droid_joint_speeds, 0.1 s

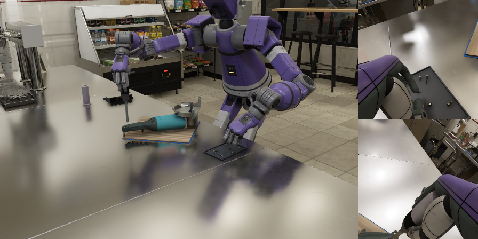R joints 105 31 -55 71 68 -71 3, 681 -130 220, 1 6 -100, 86 50 4, 29, tips 15 24 124, 24 67 126, 6 69 125, -10 43 56. L joints 49 50 -13 88 74 -62 -5, 540 315 34, -7 -31 -95, -97 25 -1, 5, tips 17 -33 106, 18 -61 108, 6 -43 74, -10 -40 66. Torso joints 376. Base. Camera 1572 925 572, -72 -61 -34, -64 77 -2

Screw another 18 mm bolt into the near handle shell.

[-0.03, -0.01, -0.01, -0.01, -0.02, 0.03, 0.00, 0.85, 0.000, 0.000, 0.000, 0.000, 0.000, 0.000, 0.000, 0.000, 0.000, 0.000, 0.000, 0.000, 0.00, 0.00, 0.00, -0.01, 0.00, 0.00, 0.00, 0.95, 0.000, 0.000, 0.000, 0.000, 0.000, 0.000, 0.000, 0.000, 0.000, 0.000, 0.000, 0.000, 0.000, 0.000, 0.000, 0.00]
